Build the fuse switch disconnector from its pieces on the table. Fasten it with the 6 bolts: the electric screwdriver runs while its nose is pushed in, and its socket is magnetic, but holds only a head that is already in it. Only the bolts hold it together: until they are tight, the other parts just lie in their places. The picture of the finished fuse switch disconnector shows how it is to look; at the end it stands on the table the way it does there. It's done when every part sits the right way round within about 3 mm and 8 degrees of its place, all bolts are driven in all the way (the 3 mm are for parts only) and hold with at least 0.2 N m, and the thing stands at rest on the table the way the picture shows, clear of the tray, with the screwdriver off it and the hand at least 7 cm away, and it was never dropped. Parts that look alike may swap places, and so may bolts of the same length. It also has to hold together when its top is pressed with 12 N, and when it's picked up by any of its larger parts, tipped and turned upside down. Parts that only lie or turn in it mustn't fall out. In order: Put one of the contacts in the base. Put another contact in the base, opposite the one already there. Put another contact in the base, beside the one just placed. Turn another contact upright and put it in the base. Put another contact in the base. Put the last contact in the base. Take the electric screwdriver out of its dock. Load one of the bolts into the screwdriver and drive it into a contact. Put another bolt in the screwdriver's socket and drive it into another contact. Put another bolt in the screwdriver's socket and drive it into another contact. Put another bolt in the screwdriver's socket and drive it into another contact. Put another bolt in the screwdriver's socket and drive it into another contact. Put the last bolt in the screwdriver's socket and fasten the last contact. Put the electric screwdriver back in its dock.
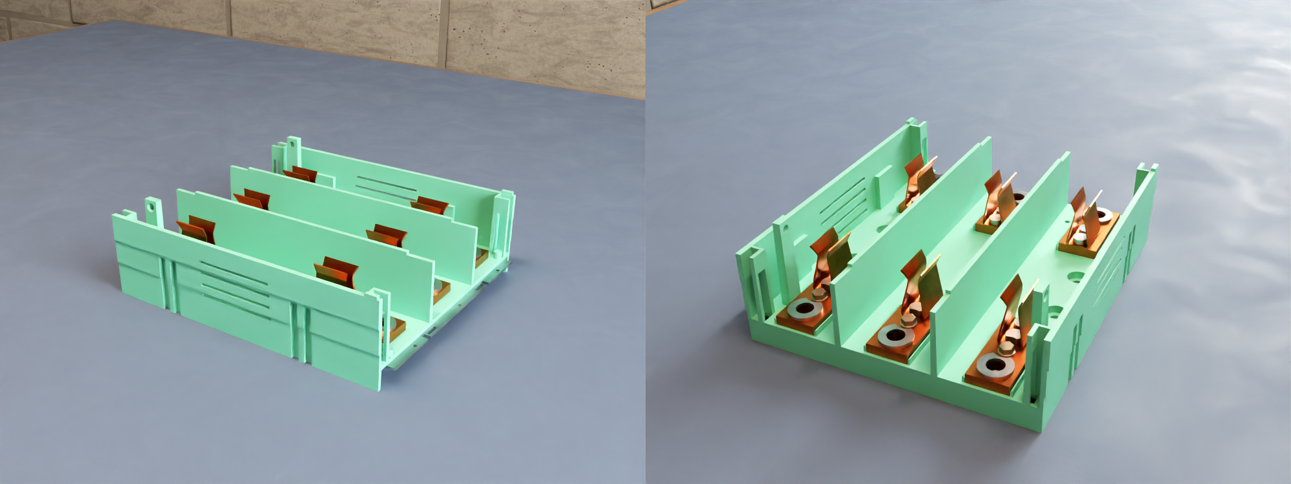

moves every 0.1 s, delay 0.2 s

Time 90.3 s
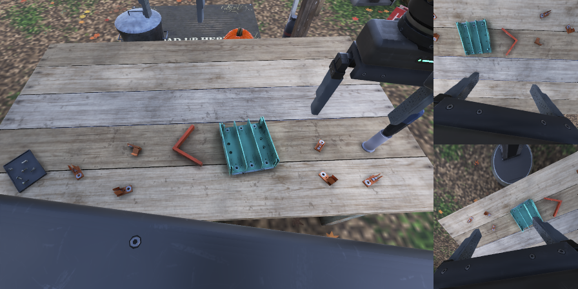C560 R557560300499600500401499515110e619493291 L478558367500600500401500515110e435489322 E507560

L493499499
hold
R500500500 L500500499
L500500499500499500500
hold
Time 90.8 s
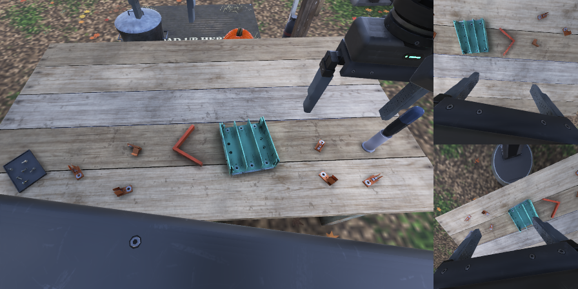C560 R555560302500600500401500512110e616492293 L473558366500600500401500512110e431489322 E507560

R499500500
R501500500 L500500500
L501500500
R500500500
hold
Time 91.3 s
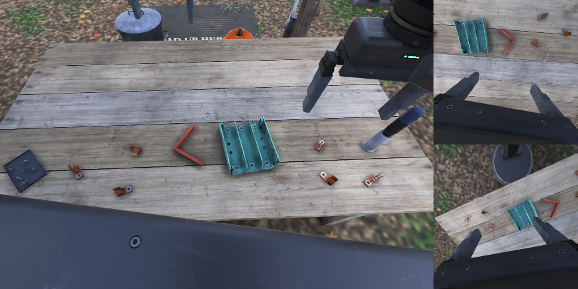C560 R555560302500600500401500512110e616492293 L473558366500600500401500511110e430489322 E507560

hold
hold
hold
hold
hold
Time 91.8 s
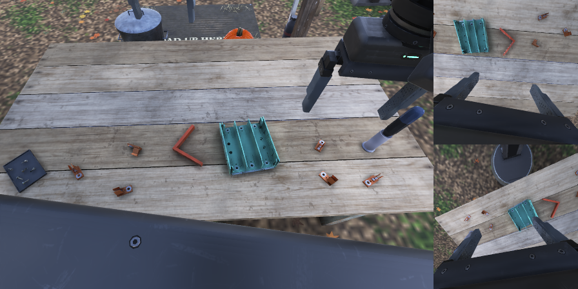C560 R554560302500600500401500512110e616492293 L473558366500600500401500511110e431489322 E507560

hold
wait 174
R500500500500500500460
R502504502500501500460
R505510504500502500460e505502498
R513521509500509500460e510504496
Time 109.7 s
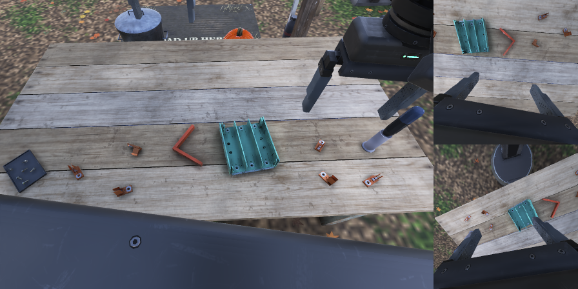C560 R554560302500600500401500512110e616492293 L473558366500600500401500511110e430489322 E507560

R520530514500517500460e514505493
R522536517500529500461e513503492
R521538517500539500500e508497489 L500500500
R519536517500546500500e505498493
R520534517501549500500
